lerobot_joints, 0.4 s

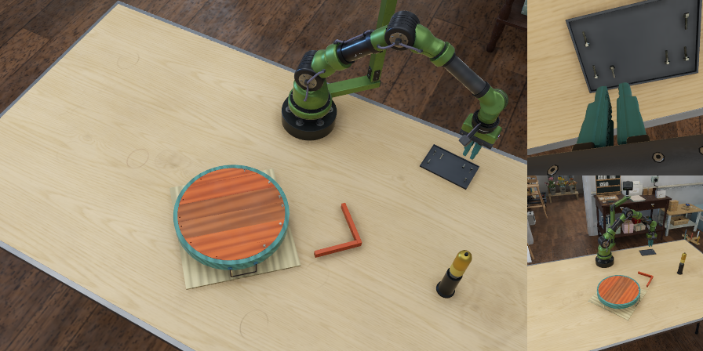R joints -52 40 1 85 -18 65 -93, 295 389 64, 0 0 -100, -78 -62 0, 11. Camera 1132 -463 1468, -54 15 -83, 28 96 -1
{"j1.pos": -52.2, "j2.pos": 39.6, "j3.pos": 0.8, "j4.pos": 85.5, "j5.pos": -18.1, "j6.pos": 64.7, "j7.pos": -93.0, "grip.pos": 12}

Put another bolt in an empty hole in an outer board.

{"j1.pos": -51.6, "j2.pos": 39.9, "j3.pos": 0.8, "j4.pos": 86.2, "j5.pos": -17.7, "j6.pos": 63.4, "j7.pos": -93.1, "grip.pos": 12}
